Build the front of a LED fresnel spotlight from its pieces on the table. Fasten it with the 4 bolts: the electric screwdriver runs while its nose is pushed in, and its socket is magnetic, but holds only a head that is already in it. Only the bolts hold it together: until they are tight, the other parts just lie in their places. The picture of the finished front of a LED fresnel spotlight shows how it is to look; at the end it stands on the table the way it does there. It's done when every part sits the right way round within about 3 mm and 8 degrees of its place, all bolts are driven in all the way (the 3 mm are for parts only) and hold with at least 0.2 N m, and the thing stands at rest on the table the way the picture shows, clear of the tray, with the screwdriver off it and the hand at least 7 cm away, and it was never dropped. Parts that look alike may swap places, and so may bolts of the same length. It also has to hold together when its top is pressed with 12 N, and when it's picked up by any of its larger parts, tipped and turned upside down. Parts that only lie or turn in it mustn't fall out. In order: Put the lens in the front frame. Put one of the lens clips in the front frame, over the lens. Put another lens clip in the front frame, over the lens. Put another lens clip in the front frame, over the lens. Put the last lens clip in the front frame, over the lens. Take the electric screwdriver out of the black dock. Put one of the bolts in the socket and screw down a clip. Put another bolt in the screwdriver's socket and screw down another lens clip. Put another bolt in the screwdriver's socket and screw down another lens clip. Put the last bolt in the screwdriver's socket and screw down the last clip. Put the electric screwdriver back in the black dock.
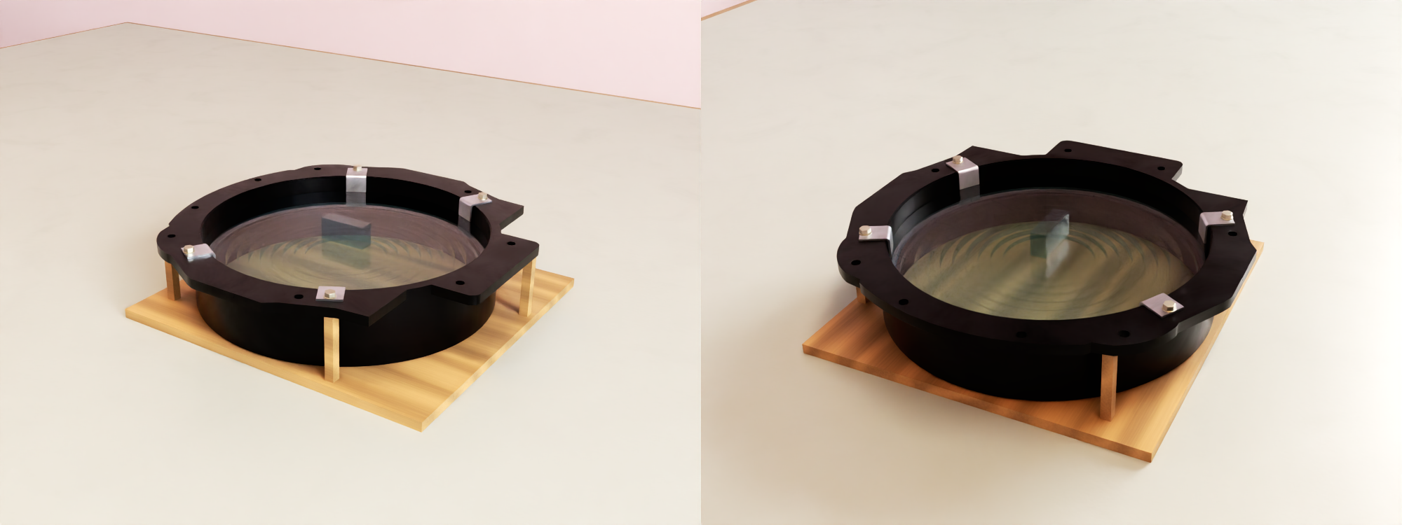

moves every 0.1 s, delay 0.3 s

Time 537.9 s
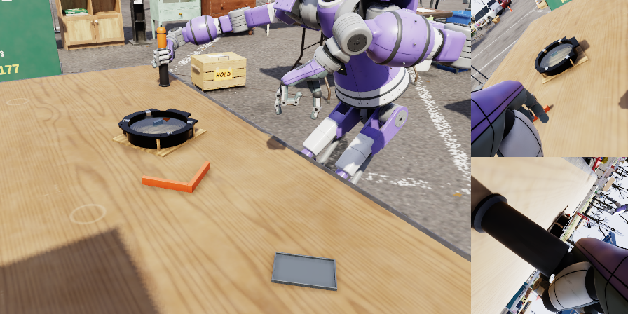C527 R414605663421514440561516423000t535563603i520536571m505534571r491530567e505570705 L539589485500600500595500469048t515496623i515411624m506456574r490460566e632549495

hold
hold
Rm501509486r499511484
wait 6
Ri500508486
hold
hold
hold
Rm500509486
hold
Rt499503498
Rt498504498
hold
hold
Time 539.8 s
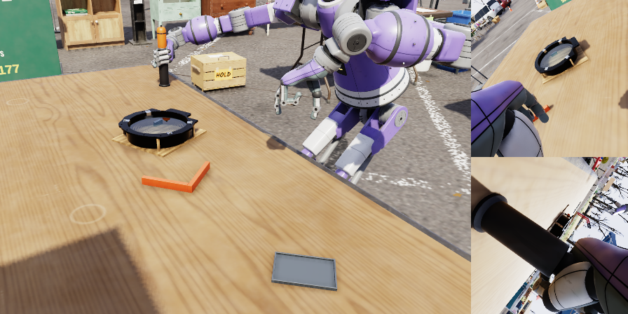C527 R414605663421514441561516422000t535563603i520536571m506534571r491530567e505570705 L539589485500600500595500469048t515496623i515411624m506456574r490460566e632549495

Rt499502499
hold
hold
Ri501508485
Rr500511484
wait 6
R500500500500500500500t499502499i501504495m500504495r499505494
Rt499500501i500502499
Rt498487512i500499519m500505507r499504497
Rt494463522i501519546m499519535r499507520
Rt486440519i502556552m499551550r497531547
Rt483445508i502568531m499558540r496564549
R499502499t488464499i500544506m500544516r498567528
